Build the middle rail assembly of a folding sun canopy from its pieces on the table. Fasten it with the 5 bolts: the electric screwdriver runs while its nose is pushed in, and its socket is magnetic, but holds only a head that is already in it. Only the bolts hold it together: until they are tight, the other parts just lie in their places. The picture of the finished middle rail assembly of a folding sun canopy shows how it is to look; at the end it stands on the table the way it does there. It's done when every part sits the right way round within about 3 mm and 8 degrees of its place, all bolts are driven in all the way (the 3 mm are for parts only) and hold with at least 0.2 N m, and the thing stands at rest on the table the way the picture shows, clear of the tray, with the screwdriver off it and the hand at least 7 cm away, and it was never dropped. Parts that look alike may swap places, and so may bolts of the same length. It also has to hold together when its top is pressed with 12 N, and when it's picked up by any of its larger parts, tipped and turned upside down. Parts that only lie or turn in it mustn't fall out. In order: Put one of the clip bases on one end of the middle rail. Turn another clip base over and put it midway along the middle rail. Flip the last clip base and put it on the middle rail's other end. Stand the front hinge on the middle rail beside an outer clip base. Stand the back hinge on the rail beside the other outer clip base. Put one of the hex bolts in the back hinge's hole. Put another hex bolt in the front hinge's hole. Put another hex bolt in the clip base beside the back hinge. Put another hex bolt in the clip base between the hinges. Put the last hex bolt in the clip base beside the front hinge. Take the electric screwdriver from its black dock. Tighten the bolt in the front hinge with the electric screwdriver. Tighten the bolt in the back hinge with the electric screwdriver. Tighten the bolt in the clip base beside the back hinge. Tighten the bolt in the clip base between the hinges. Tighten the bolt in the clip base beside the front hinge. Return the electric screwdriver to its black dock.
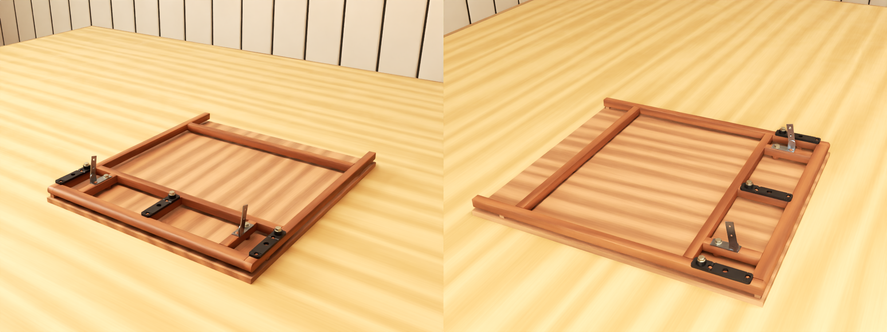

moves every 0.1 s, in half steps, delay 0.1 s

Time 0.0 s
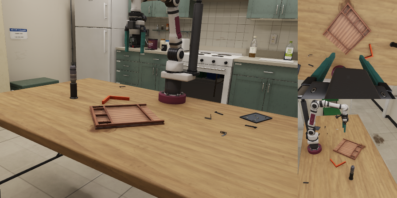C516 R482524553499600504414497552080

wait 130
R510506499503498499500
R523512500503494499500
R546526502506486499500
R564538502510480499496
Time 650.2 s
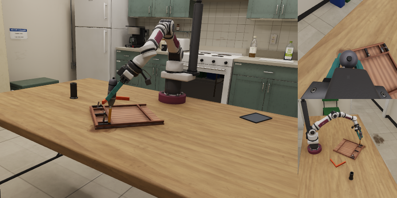C516 R463568498438579504502496600035

R527504498498500518500
R527506498500500519500
R527508498498500518500
R527510498498500518500
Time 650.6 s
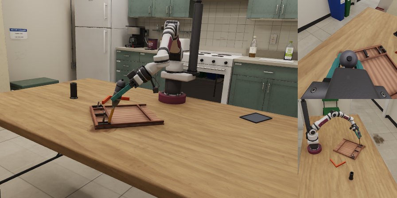C516 R468568497424565505503496600035

R524508499500500516500
R518508497498498511500
R513506498499498506490
R507502497499500502490
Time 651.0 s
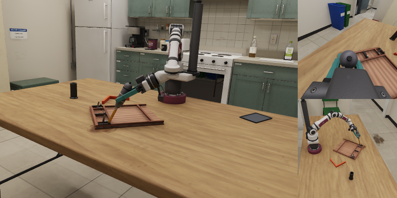C516 R473569497415553505504496600035

R501498498498500496490
R498490499498498496490
R499486497
R500488500
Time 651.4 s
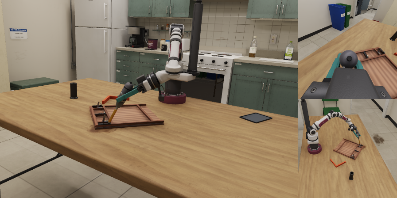C516 R473568497415553504503497600035

R502494501
hold
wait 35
R500498500
R498492503499502497500
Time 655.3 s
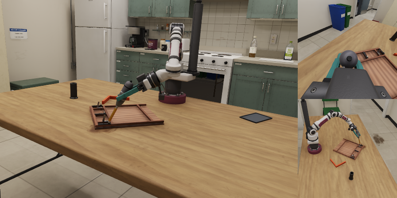C516 R473568497415553504503497600035

R493486507499506494500
R484476523496512491500
R472466539495520485500
R460468558495526478500
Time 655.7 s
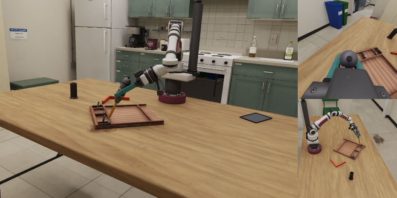C516 R471564501419558509509498600035

R454474571493532472500
R449482579492536471500
R447490583493536470500
R451496580492532471500
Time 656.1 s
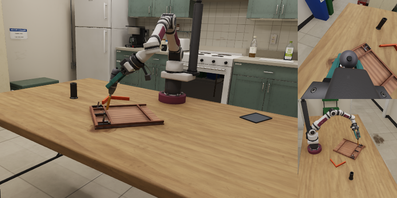C516 R460559516436574522533499595035

R454498575492530474500
R464498558494524480500
R478498536497516486500
R490498517499508494500
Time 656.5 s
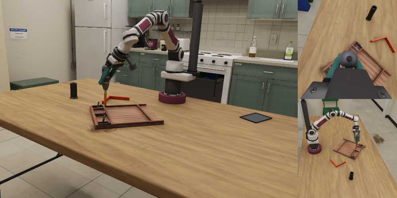C516 R451559530456585529550497586035

hold
hold
R502500501
hold
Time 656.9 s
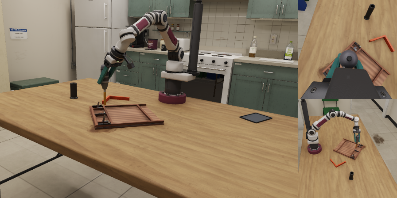C516 R450559531457586529552497585035

R500498500
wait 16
R498510499
R498526496
R498530496
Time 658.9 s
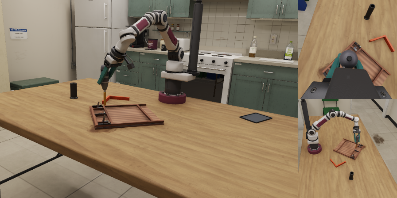C516 R450560531457586529552497585035

R499518497
hold
hold
hold
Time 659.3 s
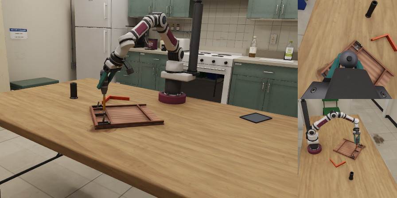C516 R450564531457586529552497585035

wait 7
R502502501
R502504501
R500504500
R500504500
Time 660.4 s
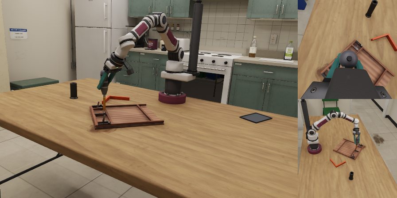C516 R450565531457586529552497585035

R500504500
R500504500
R500504500
hold
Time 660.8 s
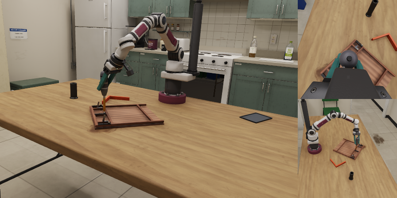C516 R450566531457586529552497585035

hold
hold
R501498498
hold
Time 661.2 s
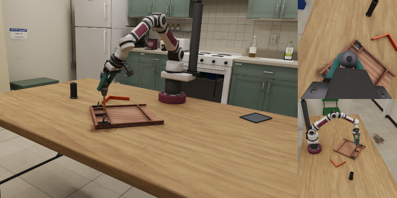C516 R450567531457586529552497585035

hold
hold
hold
hold
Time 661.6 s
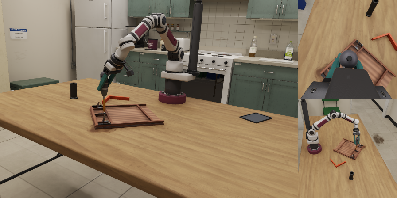C516 R450567531457586529552497585035

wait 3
R500500500
R500502500
R500506500
R500510500
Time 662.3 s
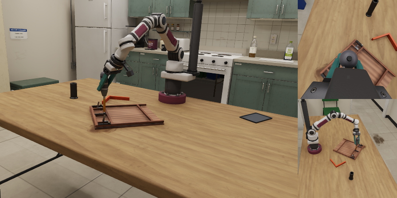C516 R450567531457585530552496585035

R500512500
hold
hold
hold
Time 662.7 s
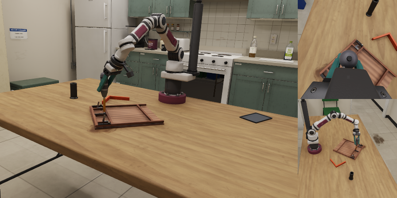C516 R450568531457585530552496585035

R500508500
hold
R500508500
R500510500
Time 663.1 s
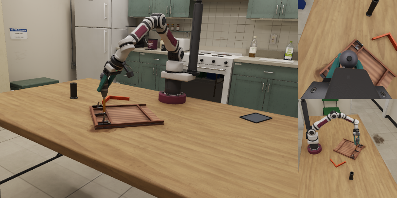C516 R450568531457585530552496585035

hold
hold
hold
hold
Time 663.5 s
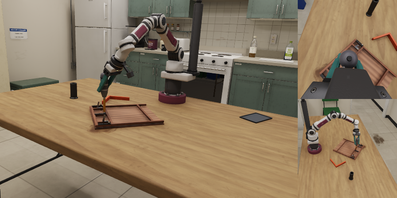C516 R450568531457585530552496585035

hold
hold
R500510500
hold
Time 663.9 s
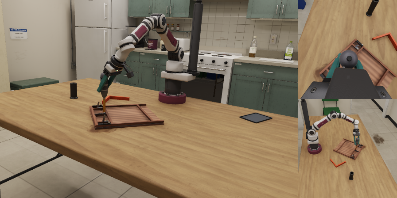C516 R450568531457585530552496585035

hold
R500508500
hold
hold
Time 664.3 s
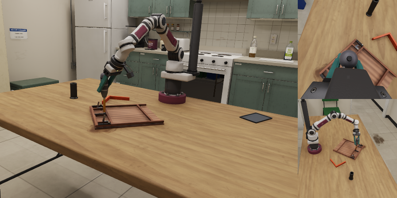C516 R450568531457585530552496585035

R500508500
R500510500
hold
hold
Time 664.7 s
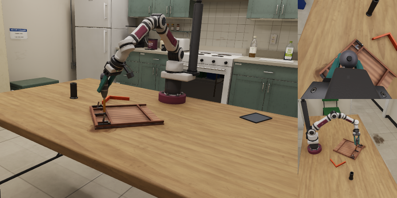C516 R450569531457585530552496585035

R500508500
hold
hold
R500508500
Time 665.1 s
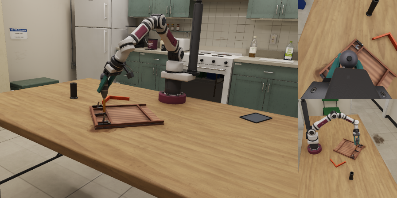C516 R450569531457585530552496585035

hold
R500510500
hold
R500508500
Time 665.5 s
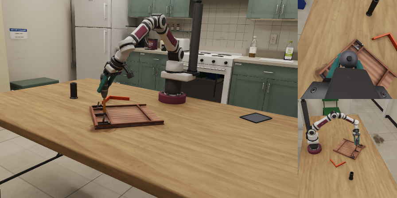C516 R450569531457585530552496585035

hold
hold
R500508500
hold
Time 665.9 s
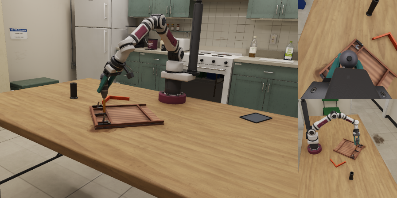C516 R450569531457585530552496585035

R500508500
hold
R500508500
hold
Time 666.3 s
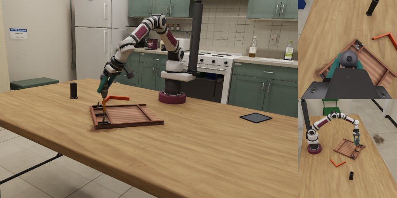C516 R450569531457585530552496585035

R500510500
hold
R500508500
hold
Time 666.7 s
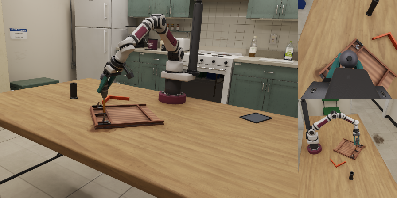C516 R450569531457585530552496585035

hold
hold
R500508500
hold
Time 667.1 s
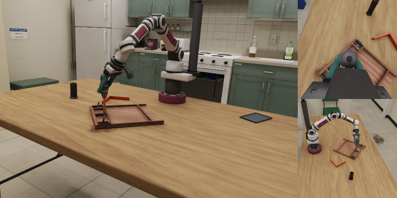C516 R450569531457585530552496586035

hold
hold
hold
hold
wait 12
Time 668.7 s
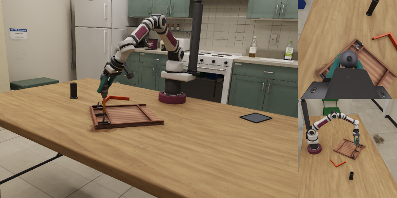C516 R450569531457585530552496585035

hold
hold
hold
hold
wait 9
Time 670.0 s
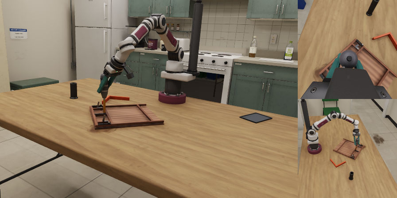C516 R450569531457585530552496585035

hold
hold
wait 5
R499506502
R499500502497500498500
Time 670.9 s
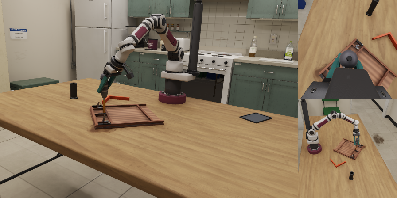C516 R450569531457585530552496585035

R495498504496500495500
R491502506495500492500
R486506508493500489500
R482508510491500485500
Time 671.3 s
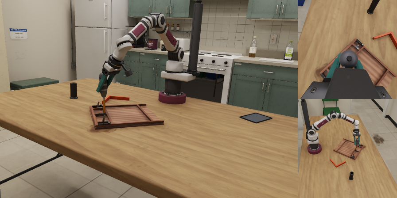C516 R449569532461588527551497586035

R480508514489502484500
R480508514490500482500
R480510514490500482500
R480514514490500482500
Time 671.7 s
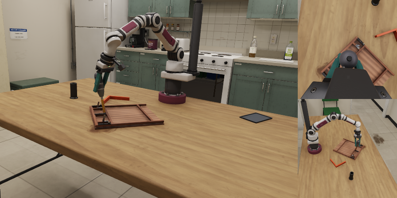C516 R444570534476595518551497586035

R480514514490500482500
R483514513489500484500
R487514511491500488500
R490510508495500490500
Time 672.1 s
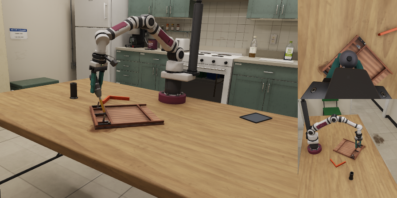C516 R440572537491599508551498586035

R495506504497500493500
R499500502
R502494501
R502488501
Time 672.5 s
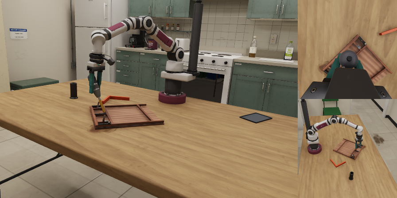C516 R439573538495600506551498586035

R502486501
hold
hold
hold
